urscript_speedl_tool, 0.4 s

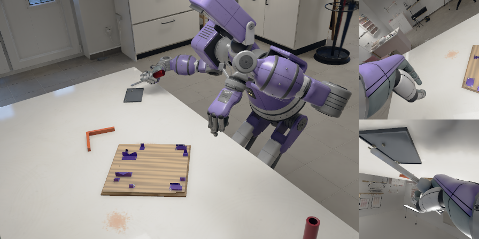R -244 850 1757, -60 -56 -58, 7 69 -72, 0, tips 35 64 102, 20 40 65, 6 40 64, -10 37 58. L 85 664 947, 0 100 0, 68 0 73, 5, tips 15 -32 124, 15 -62 125, 7 -44 74, -10 -41 66. Base. Camera 983, -3 55 84, 100 6 0

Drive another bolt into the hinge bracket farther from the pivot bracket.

speedl(in_tool([-0.004, 0.000, 0.002, 0.00, 0.00, 0.00]), a=5) # right
rq_move(255) # right
set_thumb([0.000, 0.000, 0.000]) # right
set_index([0.000, 0.000, 0.000]) # right
set_middle([-0.003, 0.002, 0.000]) # right
set_ring([0.000, 0.000, 0.000]) # right
speedl(in_tool([0.000, 0.000, 0.000, 0.00, 0.00, 0.00]), a=5) # left
rq_move(241) # left
set_thumb([0.000, 0.000, 0.000]) # left
set_index([0.000, 0.000, 0.000]) # left
set_middle([0.000, 0.000, 0.000]) # left
set_ring([0.000, 0.000, 0.000]) # left
set_base([0.000, 0.000, 0.000])
